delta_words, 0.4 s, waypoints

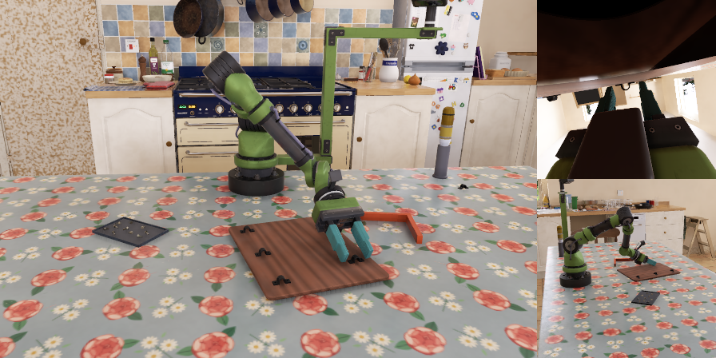R 176 404 786, 27 48 -83, 95 0 31, 44. Camera 433, 0 31 95, 100 -1 0

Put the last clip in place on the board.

R right 5 up 43 away 5 ccw 1
